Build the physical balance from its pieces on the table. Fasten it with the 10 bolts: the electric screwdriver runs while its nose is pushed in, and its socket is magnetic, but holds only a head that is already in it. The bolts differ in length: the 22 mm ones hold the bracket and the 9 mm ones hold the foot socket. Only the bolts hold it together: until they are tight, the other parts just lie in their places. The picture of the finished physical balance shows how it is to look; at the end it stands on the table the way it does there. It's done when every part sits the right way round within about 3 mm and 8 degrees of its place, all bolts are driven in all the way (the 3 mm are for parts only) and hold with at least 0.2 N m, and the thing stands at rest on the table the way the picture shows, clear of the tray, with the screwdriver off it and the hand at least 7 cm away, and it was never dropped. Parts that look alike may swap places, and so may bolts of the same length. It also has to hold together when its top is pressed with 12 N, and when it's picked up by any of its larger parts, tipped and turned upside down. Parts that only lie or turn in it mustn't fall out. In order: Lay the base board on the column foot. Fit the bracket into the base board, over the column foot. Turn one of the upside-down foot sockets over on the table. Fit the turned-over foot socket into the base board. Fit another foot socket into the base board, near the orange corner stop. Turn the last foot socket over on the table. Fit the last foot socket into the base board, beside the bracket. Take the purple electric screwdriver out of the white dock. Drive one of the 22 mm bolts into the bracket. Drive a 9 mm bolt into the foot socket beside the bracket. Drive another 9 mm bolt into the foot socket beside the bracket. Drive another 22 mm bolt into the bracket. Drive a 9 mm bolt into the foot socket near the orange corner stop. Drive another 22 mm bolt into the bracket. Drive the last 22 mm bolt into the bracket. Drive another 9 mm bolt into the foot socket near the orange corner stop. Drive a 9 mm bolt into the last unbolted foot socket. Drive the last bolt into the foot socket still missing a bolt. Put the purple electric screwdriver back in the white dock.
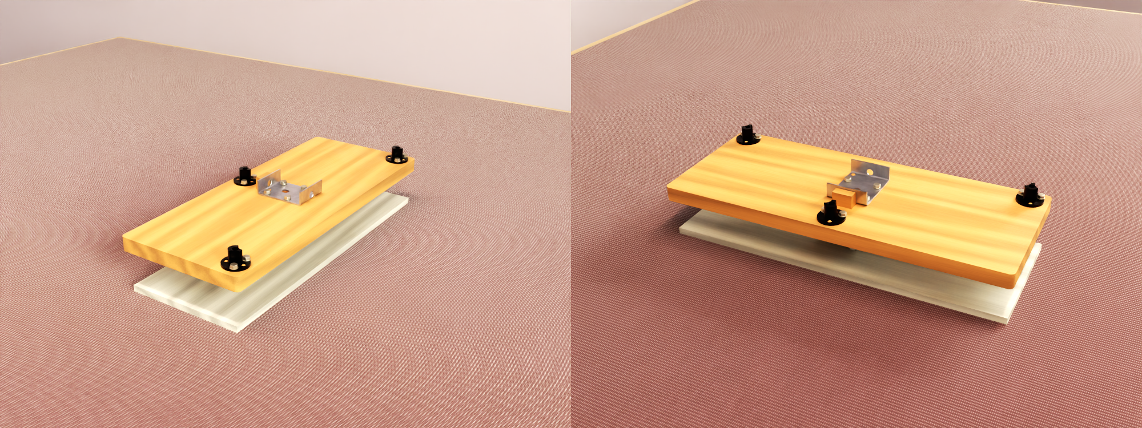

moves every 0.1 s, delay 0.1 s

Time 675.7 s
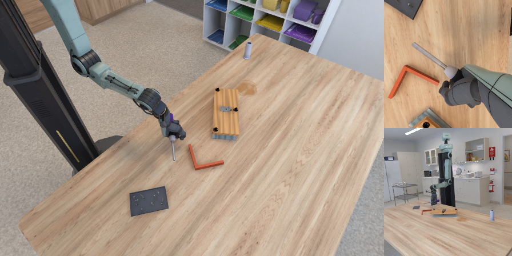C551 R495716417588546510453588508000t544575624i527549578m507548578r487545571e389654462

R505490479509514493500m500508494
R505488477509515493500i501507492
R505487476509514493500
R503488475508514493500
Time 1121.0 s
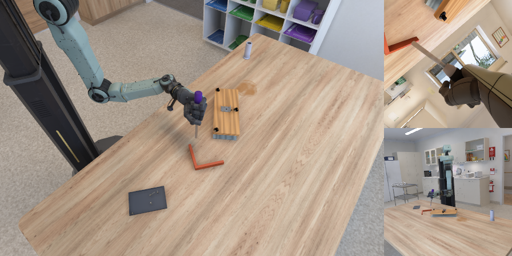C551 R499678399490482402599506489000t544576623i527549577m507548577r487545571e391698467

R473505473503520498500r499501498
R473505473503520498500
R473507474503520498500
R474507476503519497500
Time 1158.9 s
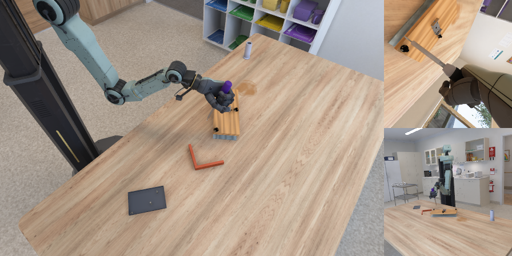C551 R540675419558525422575521563000t544576623i527549577m507548577r487545571e413693461

R524491540498495490500
R523493540499495490500
R521496538499496490500
R518501534499496492500
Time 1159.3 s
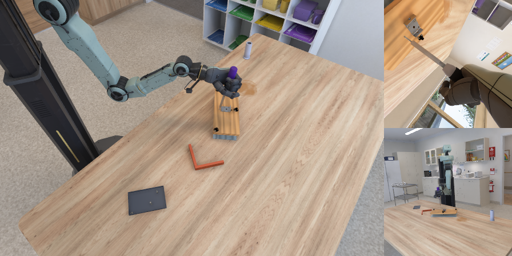C551 R551672437565514425574511566000t544576623i527549577m507548577r487545571e415693466

R514505527499497494500m500507495
R510510519500498495500
R507513511500498497500
R503515504
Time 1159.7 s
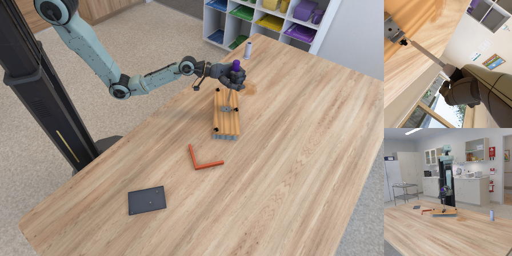C551 R557674448568506427573506569000t544576623i527549577m507548577r487545571e415693468

R501512501m501507496
R500506500
hold
hold
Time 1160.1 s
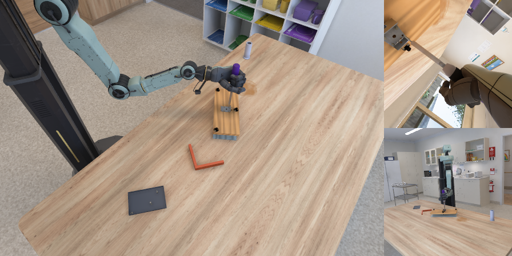C551 R558679448569505428572505569000t544576623i527549577m508548577r487545571e414693468

hold
hold
Rm499507496r500501497
hold
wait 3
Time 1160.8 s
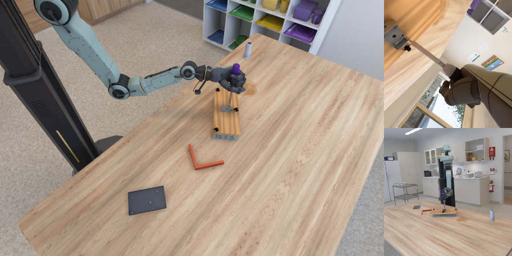C551 R558679448569506428572506569000t544576623i527549577m507548577r487545571e414693468

hold
hold
hold
hold
Rm500507495
Rr500502498
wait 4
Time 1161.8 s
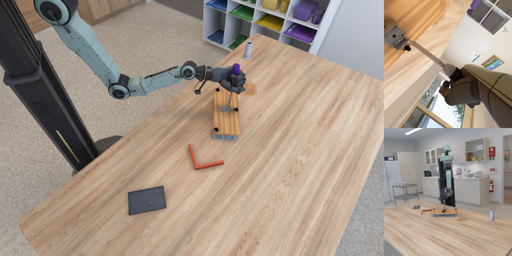C551 R558679448569506428572506569000t544576623i527549577m507548577r487545571e414693468

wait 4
Rm500508496
hold
hold
hold
Rr499502497
hold
hold
hold
Ri500508494
hold
Rr500502497
hold
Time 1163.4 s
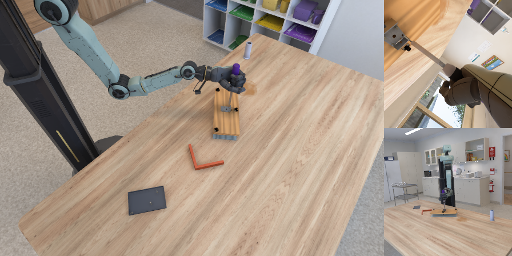C551 R558679448569506428572506569000t544576623i527550578m507549578r486545571e414693468

Ri501507493
Rm501507495
hold
Rr500501497
Rm500507495
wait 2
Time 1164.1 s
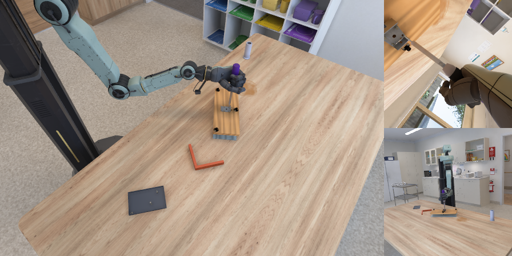C551 R558679448569506428572506569000t544576623i527549578m508548577r487545570e414693468

hold
hold
Rr501502498
Ri501507493m499507496
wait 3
Rr499502497
hold
hold
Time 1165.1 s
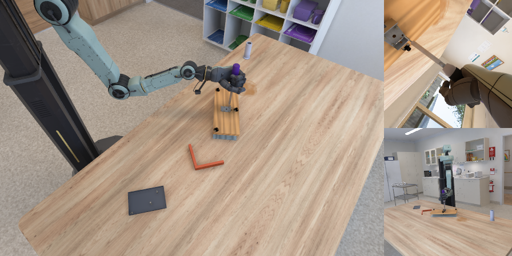C551 R558679448569506428572506569000t544576623i527549578m507548577r487545571e414693468

Rm500507495
hold
hold
hold
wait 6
